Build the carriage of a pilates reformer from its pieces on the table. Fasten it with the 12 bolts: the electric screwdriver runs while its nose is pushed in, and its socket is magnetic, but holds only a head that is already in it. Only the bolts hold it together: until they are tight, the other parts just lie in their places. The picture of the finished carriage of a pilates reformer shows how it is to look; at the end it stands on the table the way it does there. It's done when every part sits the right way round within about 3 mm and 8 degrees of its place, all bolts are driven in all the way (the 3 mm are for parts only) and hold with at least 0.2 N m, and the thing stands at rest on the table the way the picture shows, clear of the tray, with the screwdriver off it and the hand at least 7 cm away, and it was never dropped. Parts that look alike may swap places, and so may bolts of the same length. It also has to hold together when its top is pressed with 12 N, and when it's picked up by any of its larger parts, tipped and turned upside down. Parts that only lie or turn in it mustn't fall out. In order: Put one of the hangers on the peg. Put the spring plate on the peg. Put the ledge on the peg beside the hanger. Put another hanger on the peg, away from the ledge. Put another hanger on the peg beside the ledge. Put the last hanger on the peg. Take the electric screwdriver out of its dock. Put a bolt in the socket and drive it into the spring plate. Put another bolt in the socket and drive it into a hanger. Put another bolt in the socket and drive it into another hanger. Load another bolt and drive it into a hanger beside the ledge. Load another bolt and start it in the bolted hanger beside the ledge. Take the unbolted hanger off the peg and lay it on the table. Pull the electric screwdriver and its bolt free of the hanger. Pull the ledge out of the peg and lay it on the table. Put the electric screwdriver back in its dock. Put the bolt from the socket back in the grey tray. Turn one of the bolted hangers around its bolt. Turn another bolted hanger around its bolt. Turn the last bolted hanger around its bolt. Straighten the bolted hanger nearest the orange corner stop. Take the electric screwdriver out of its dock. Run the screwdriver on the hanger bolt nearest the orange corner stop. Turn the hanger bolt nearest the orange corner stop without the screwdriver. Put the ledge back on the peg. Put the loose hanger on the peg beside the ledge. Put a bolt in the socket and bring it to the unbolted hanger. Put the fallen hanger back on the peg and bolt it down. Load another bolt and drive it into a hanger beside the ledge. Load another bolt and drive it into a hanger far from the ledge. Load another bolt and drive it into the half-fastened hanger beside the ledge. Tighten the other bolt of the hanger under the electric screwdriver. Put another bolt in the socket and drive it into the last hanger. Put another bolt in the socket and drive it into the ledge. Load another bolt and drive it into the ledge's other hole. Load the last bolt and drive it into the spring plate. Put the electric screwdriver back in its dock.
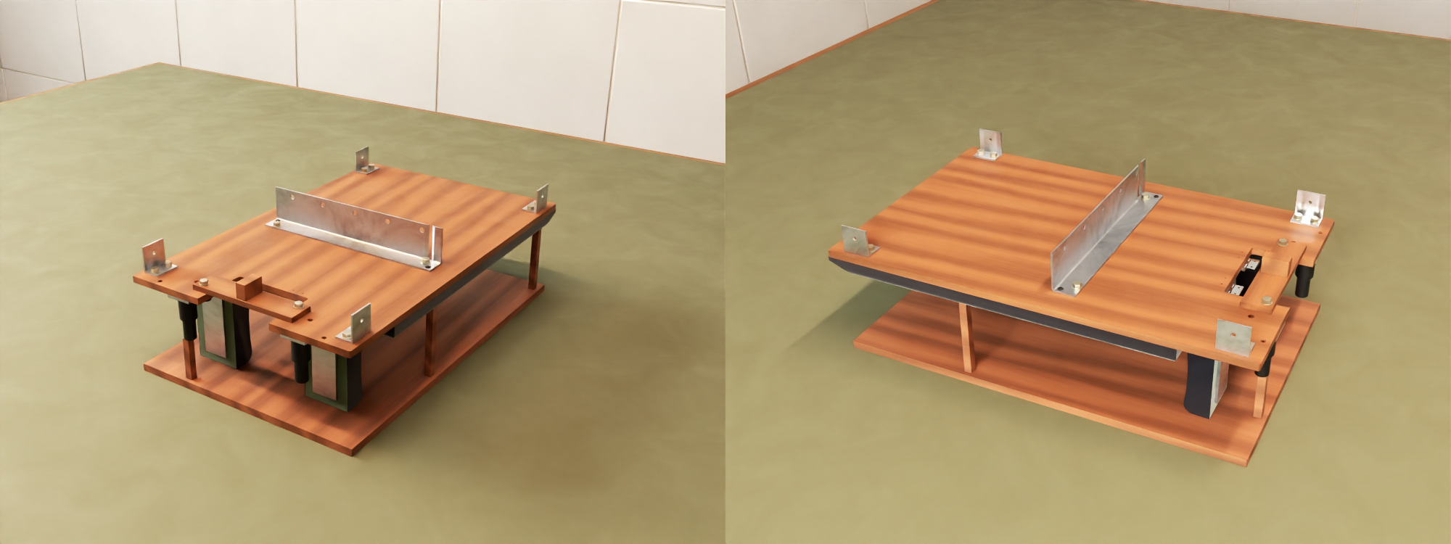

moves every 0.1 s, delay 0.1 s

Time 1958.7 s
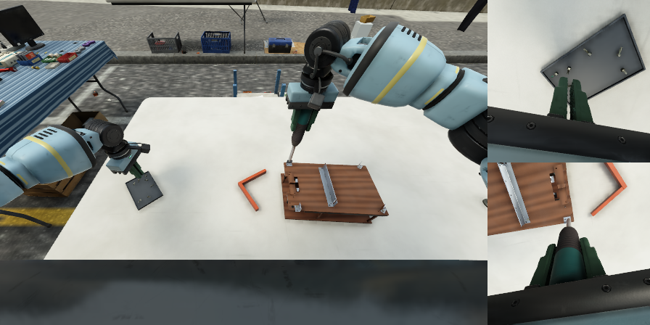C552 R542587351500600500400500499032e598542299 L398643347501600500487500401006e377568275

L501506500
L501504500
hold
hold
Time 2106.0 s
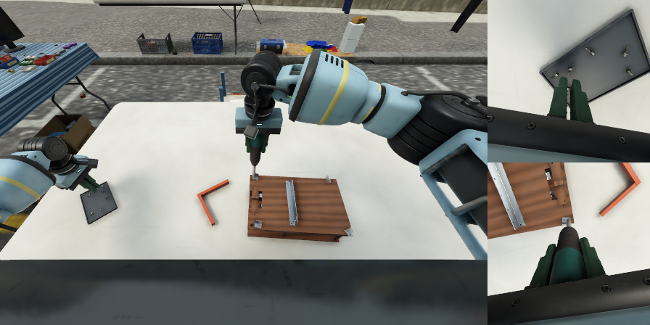C552 R508595337500600500400500502032e577546304 L358644334500600500487500401006e371580258

hold
hold
hold
hold
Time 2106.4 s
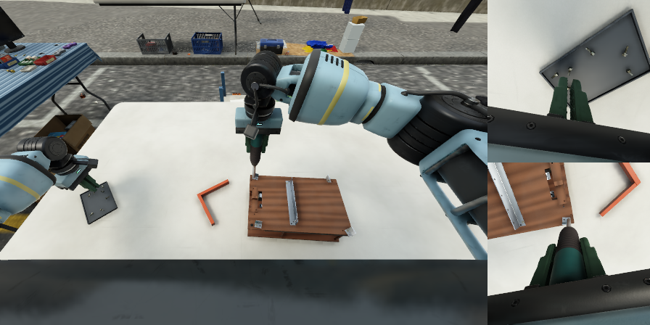C552 R508595337500600500400500502032e577546304 L358644334500600500487500401006e371580258

R500499500
R500500500
hold
R500501500
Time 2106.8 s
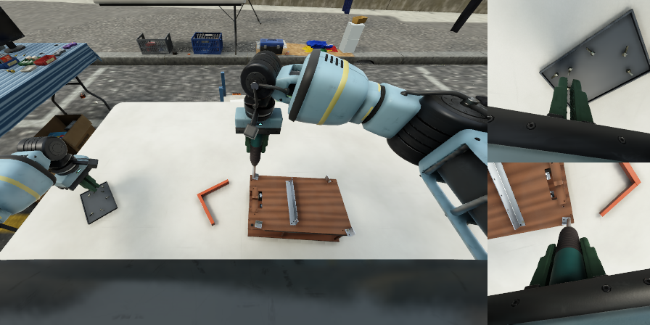C552 R508595337500600500400500502032e577546304 L358644333500600500487500401006e371580258

hold
R500500500
hold
hold
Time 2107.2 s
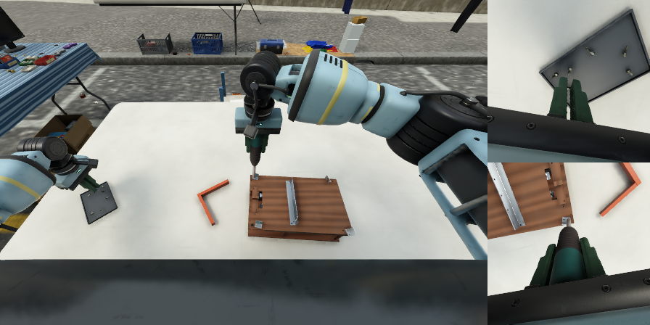C552 R508595337500600500400500502032e577546304 L358644334500600500487500401006e371581258

R500499500
hold
hold
hold
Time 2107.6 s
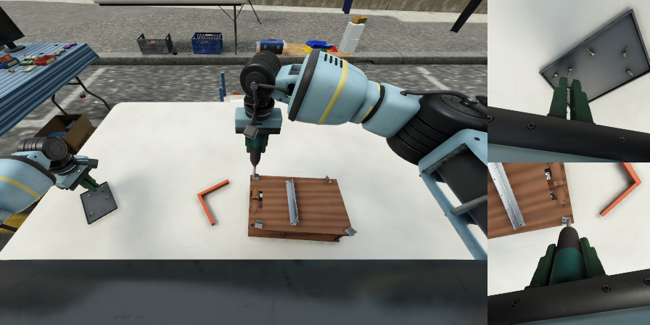C552 R508595337501600500400501502032e577546304 L358644334500600500487500401006e371580258

hold
hold
hold
hold
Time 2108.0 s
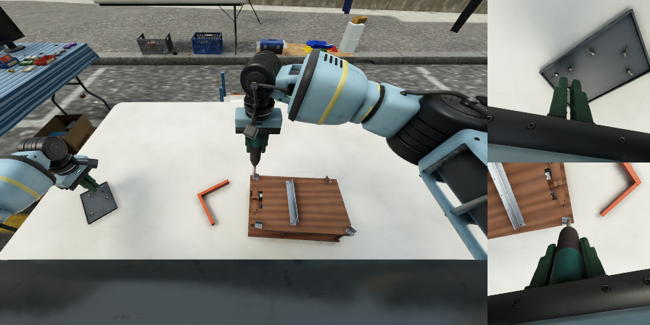C552 R508595337500600500400500502032e577546304 L358644334500600500487500401006e371580258

hold
hold
hold
R499498500
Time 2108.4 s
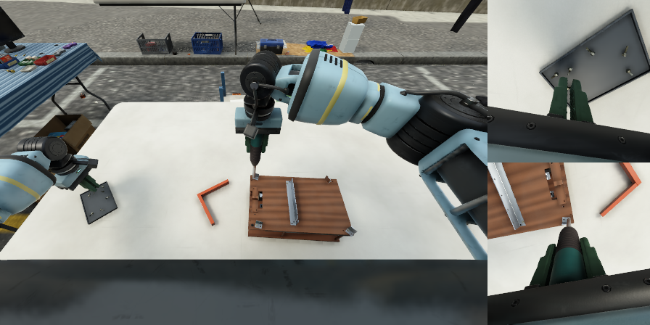C552 R508595337501600499400501502032e577546304 L358644334500600500487500401006e371580258

R499496500
R500494500
hold
hold
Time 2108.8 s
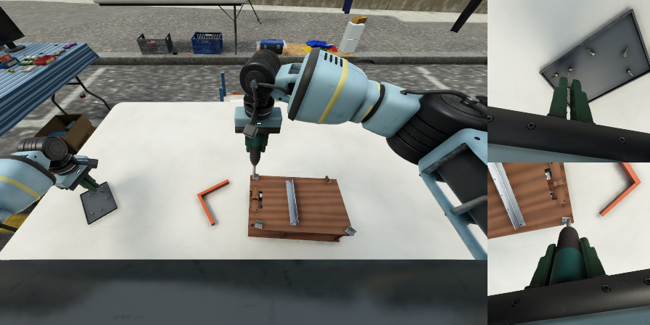C552 R508593337500600500400500502032e577546304 L358644333500600500487500401006e371580258

hold
hold
hold
hold
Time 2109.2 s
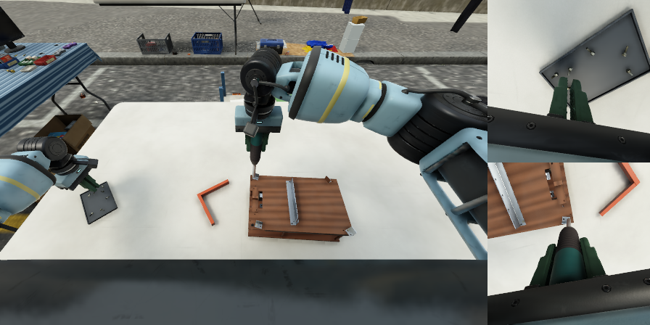C552 R508593337500600500400500502032e577546304 L358644334500600500487500401006e371580258

hold
hold
hold
hold
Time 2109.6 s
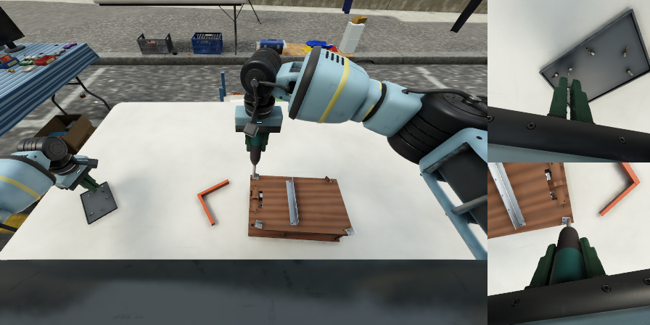C552 R508593337500600500400500502032e577546304 L358644334500600500487500401006e371580258

hold
hold
hold
hold
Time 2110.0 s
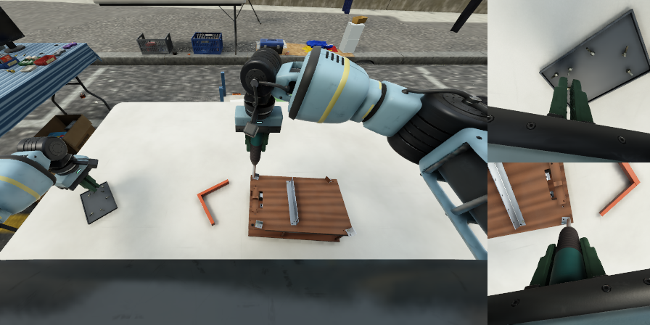C552 R508593337500600500400500502032e577546304 L358644334500600500487500401006e371580258

hold
hold
hold
hold
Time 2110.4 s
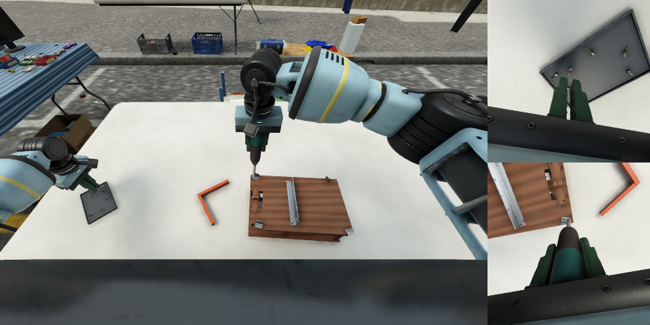C552 R508593337500600500400500502032e577546304 L358644334500600500487500401006e371580258

hold
hold
hold
hold
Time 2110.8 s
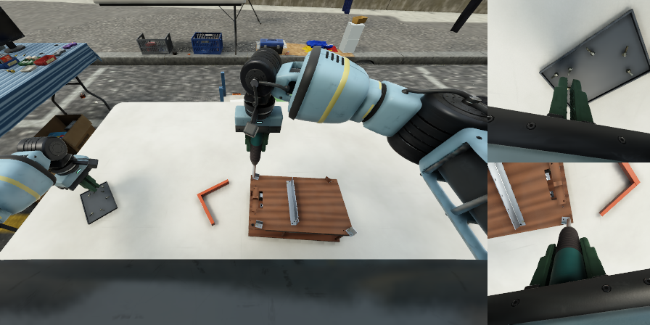C552 R508593337500600500400500502032e577546304 L358644334500600500487500401006e371580258

hold
hold
hold
hold
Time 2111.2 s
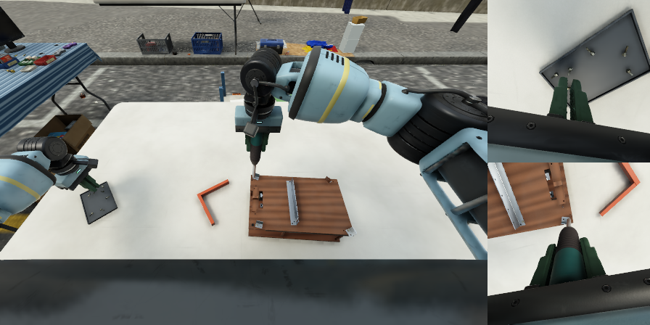C552 R508593337500600500400500502032e577546304 L358644334500600500487500401006e371580258

hold
hold
hold
hold
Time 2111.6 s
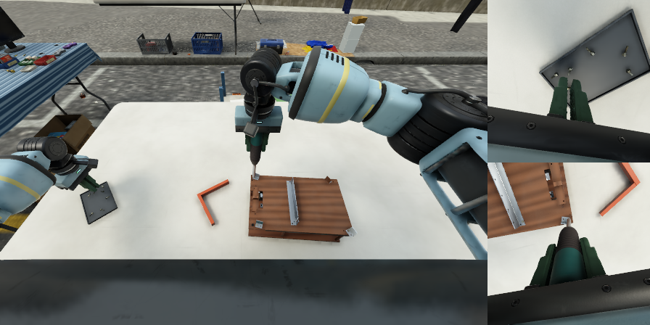C552 R508593337500600500400500502032e577546304 L358644334500600500487500401006e371580258

hold
hold
hold
hold
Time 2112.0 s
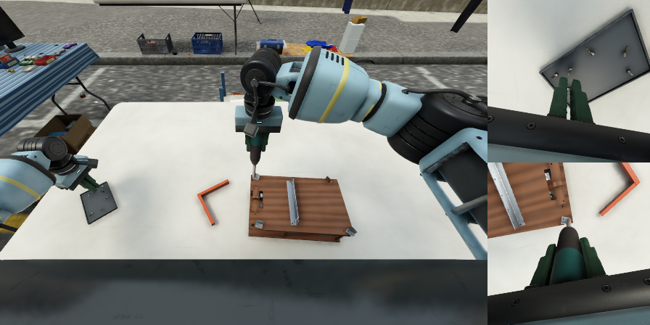C552 R508593337500600500400500502032e577546304 L358644334500600500487500401006e371580258

hold
hold
hold
hold
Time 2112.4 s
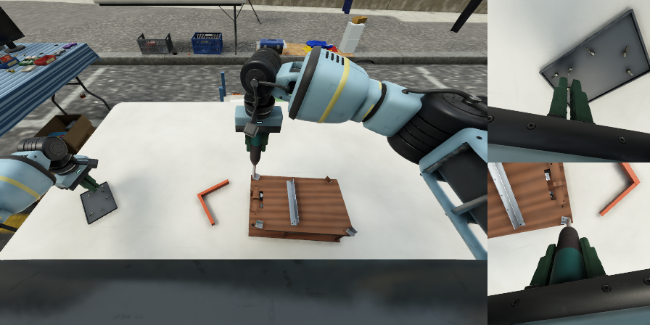C552 R508593337500600500400500502032e577546304 L358644334500600500487500401006e371580258

hold
hold
hold
hold
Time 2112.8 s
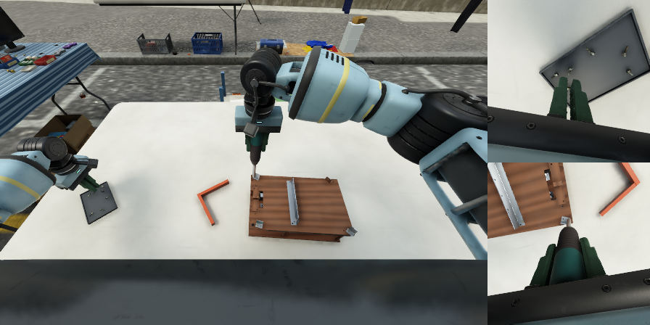C552 R508593337500600500400500502032e577546304 L358644334500600500487500401006e371580258

hold
hold
hold
hold
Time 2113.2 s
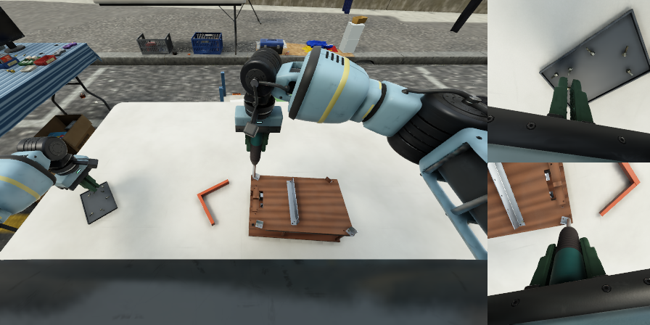C552 R508593337500600500400500502032e577546304 L358644334500600500487500401006e371580258

hold
hold
hold
hold
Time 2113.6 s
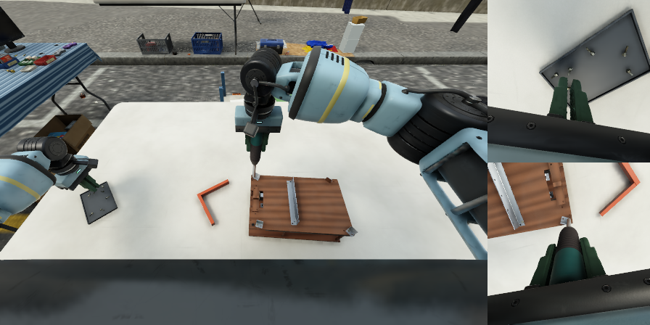C552 R508593337500600500400500502032e577546304 L358644334500600500487500401006e371580258

hold
hold
hold
hold
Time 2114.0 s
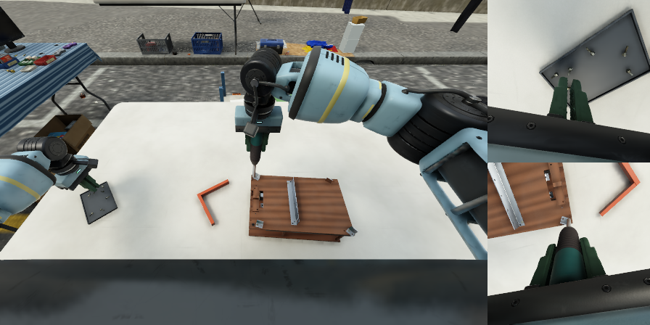C552 R508593337500600500400500502032e577546304 L358644334500600500487500401006e371580258

hold
hold
hold
hold
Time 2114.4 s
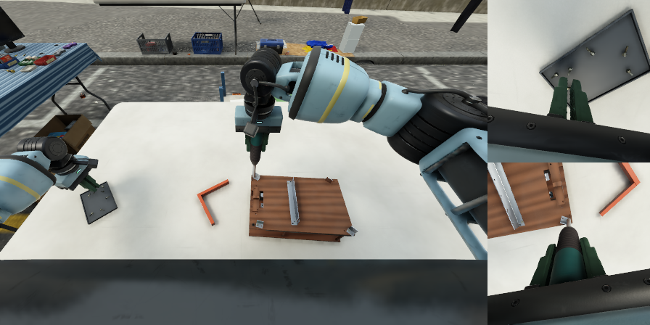C552 R508593337500600500400500502032e577546304 L358644334500600500487500401006e371580258

hold
hold
hold
hold
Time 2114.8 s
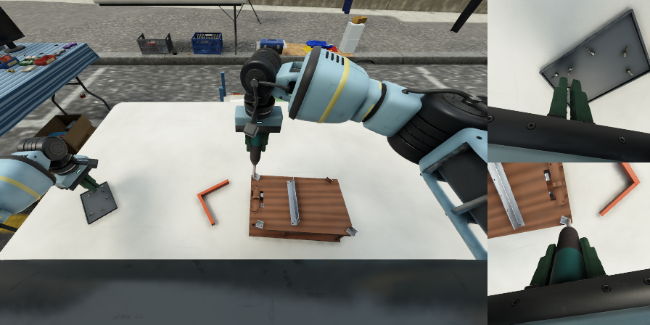C552 R508593337500600500400500502032e577546304 L358644334500600500487500401006e371580258

hold
hold
hold
hold
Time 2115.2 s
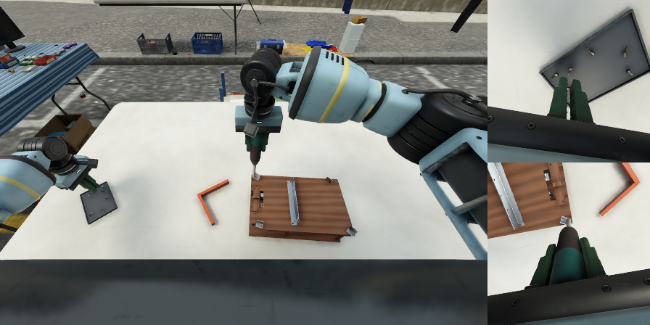C552 R508593337500600500400500502032e577546304 L358644334500600500487500401006e371580258

hold
hold
hold
hold
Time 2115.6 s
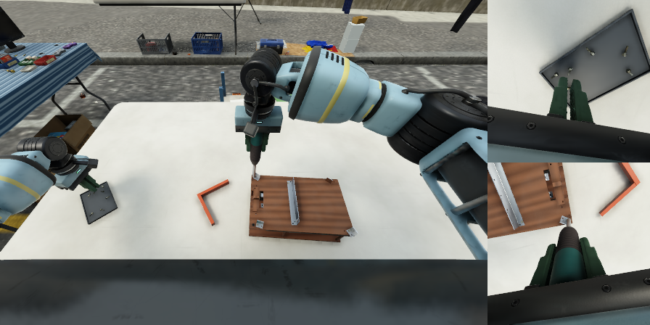C552 R508593337500600500400500502032e577546304 L358644334500600500487500401006e371580258

hold
hold
hold
hold
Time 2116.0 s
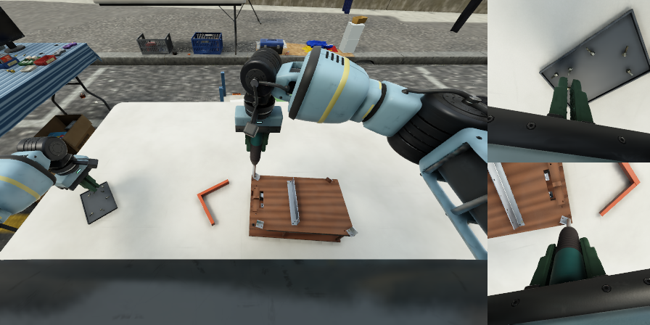C552 R508593337500600500400500502032e577546304 L358644334500600500487500401006e371580258

hold
hold
hold
hold
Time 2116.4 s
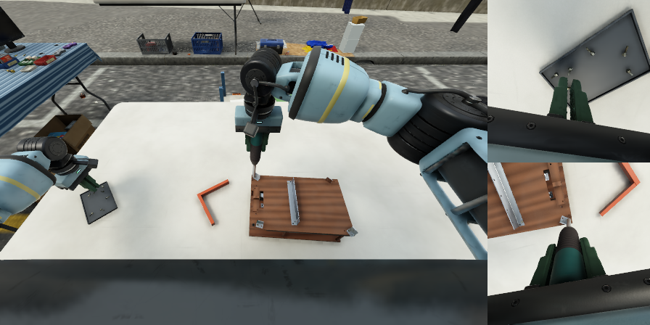C552 R508593337500600500400500502032e577546304 L358644334500600500487500401006e371580258

hold
hold
hold
hold
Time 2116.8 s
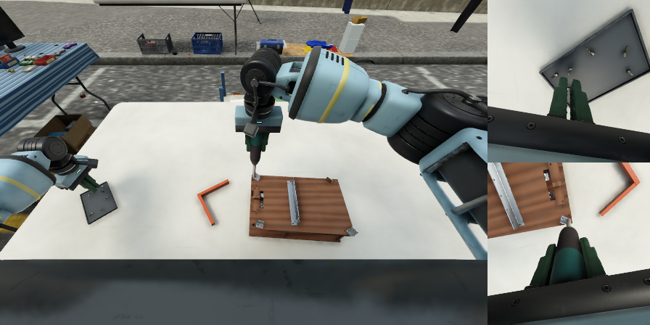C552 R508593337500600500400500502032e577546304 L358644334500600500487500401006e371580258

hold
hold
hold
hold
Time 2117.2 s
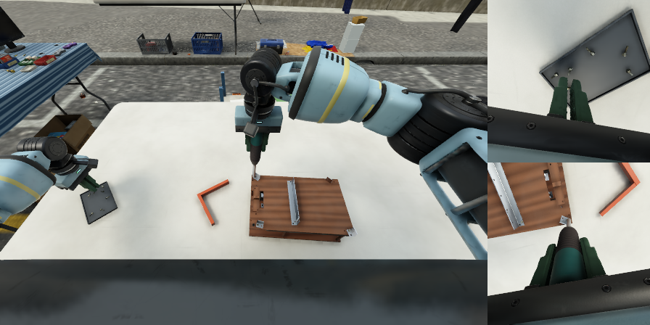C552 R508593337500600500400500502032e577546304 L358644334500600500487500401006e371580258

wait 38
R500497500
R500494500
R499491500
R499489499
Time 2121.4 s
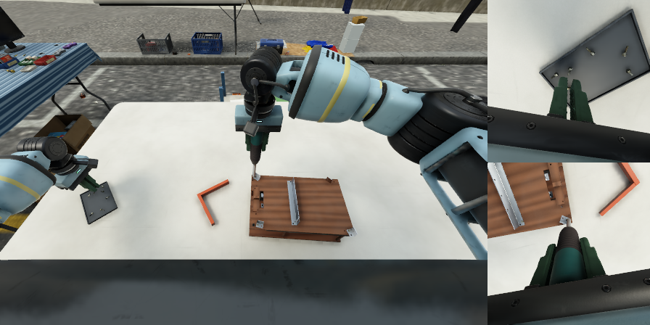C552 R508592337500600500400500502032e577545304 L358644334500600500487500401006e371580258

R500488499
R502488500
R508488499
R517488496
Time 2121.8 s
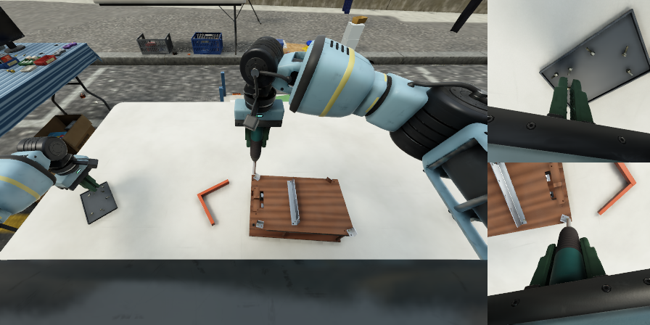C552 R509587337500600500400500502032e578542304 L358644334500600500487500401006e371580258

R528488493
R537489491500499500500
R542490491500498500500
R543491490
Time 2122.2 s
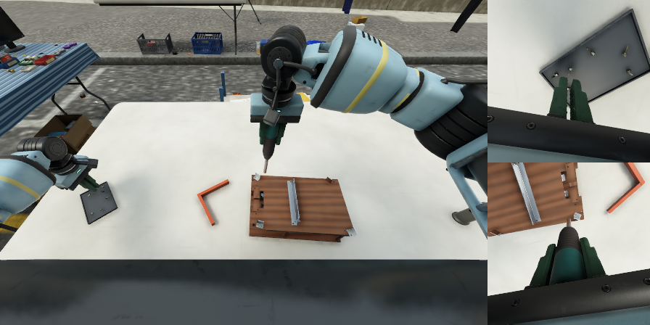C552 R521583334500600500400500501032e592541300 L358644334500600500487500401006e371580258

R539494491
R532499492500499499500
R521504495
R510506498
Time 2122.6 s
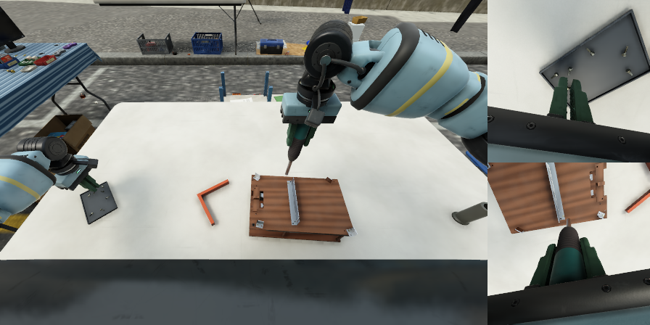C552 R537582330501600500400501500032e604542295 L358644334500600500487500401006e371580258

R503505500
R500503500
hold
hold
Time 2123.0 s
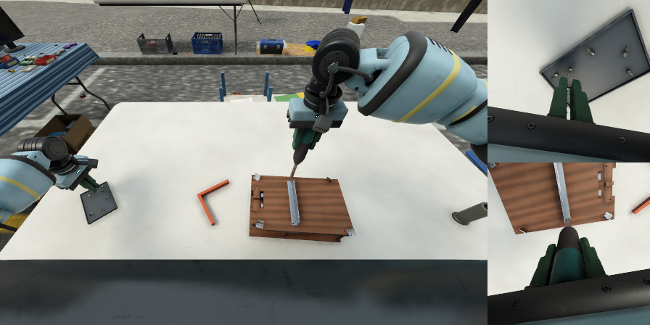C552 R538584330501600500400501500032e604543294 L358644333500600500487500401006e371580258

hold
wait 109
R500501500
R500503501
R500505502
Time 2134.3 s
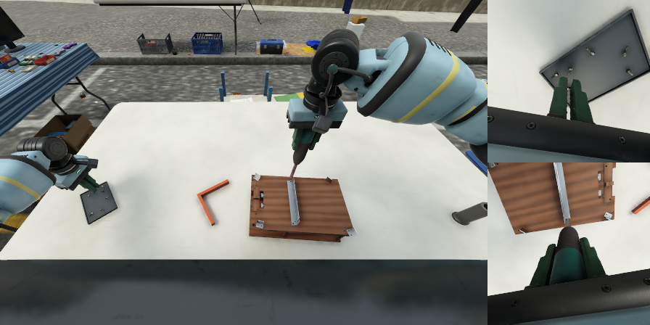C552 R538585331501600500400501500032e604543294 L358644334500600500487500401006e371580258

R500504501
R500504500
R500505500
R500505500
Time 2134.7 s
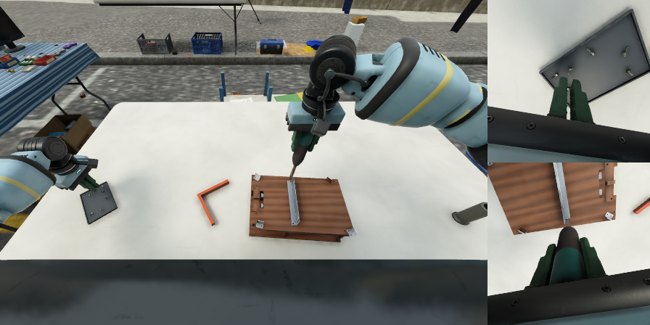C552 R538587331501600500400501500032e604544294 L358644333500600500487500401006e371580258

R500505500
R500504500
R500504500
R500504499
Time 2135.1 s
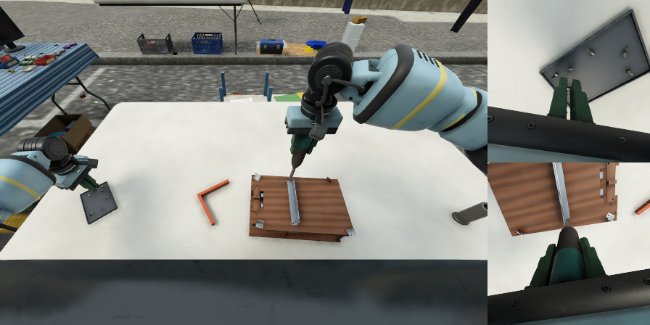C552 R538590331501600500400501500032e604546294 L358644334500600500487500401006e371580258

R500504499
R500504500
R500504500
R500504500
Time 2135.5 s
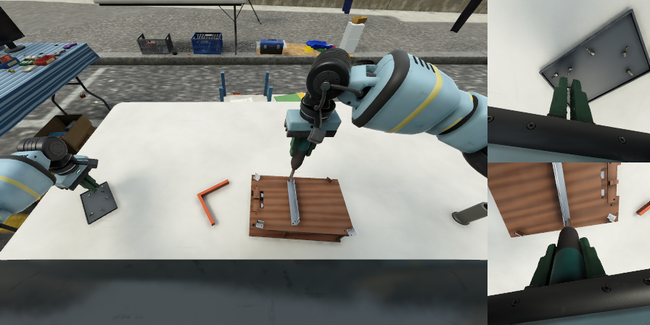C552 R538592331501600500400501500032e605547294 L358644334500600500487500401006e371580258

R499503500
R499502500
R500502500
R500501500
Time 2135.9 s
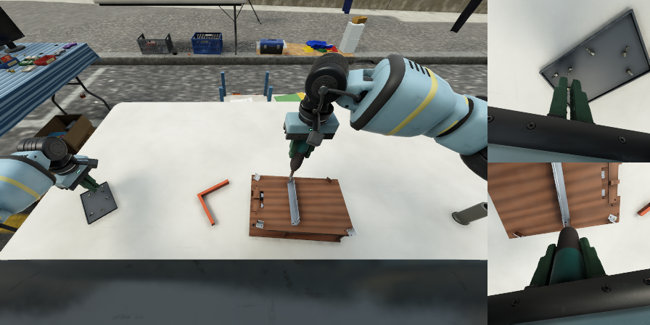C552 R538594331501600500400501500032e605547294 L358644334500600500487500401006e371580258

R500501500
R500501500
R500501500
R500501500
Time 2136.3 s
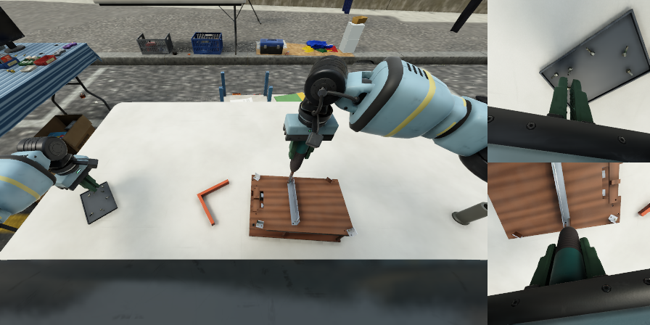C552 R538595331501600500400501500032e605548294 L358644334500600500487500401006e371580258

R500501500
R500502500
R500499500
hold
hold
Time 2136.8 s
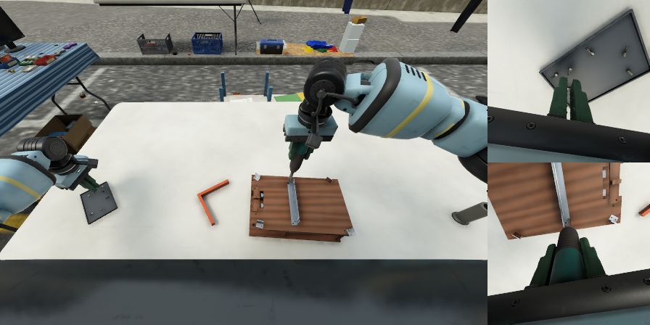C552 R538595331501600500400501500032e605548294 L358644334500600500487500401006e371581258

hold
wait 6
R500499499
hold
hold
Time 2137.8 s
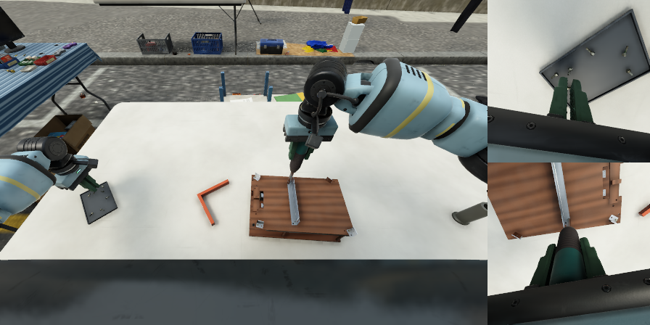C552 R538595331501600500400501500032e605548294 L358644334500600500487500401006e371580258

hold
hold
R500501499500501500500
R500505499
R500507500
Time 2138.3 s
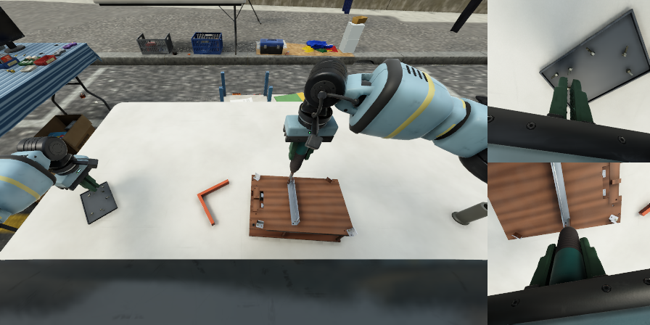C552 R538595331501600501400501501032e605548294 L358644333500600500487500401006e371580258

R500502500499500500500
R500499500500500500500
hold
hold
